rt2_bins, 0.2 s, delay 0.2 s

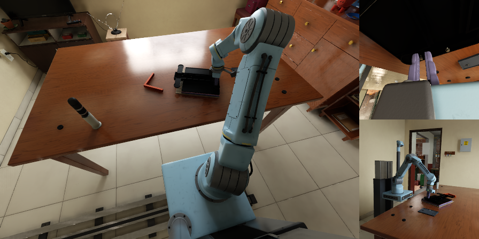R 557 -196 60, -10 -14 -99, 81 -58 0, 11. Base. Camera 7 168 622, 52 -13 -84, -24 -97 0

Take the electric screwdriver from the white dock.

0 127 129 133 128 128 128 215 128 128 128
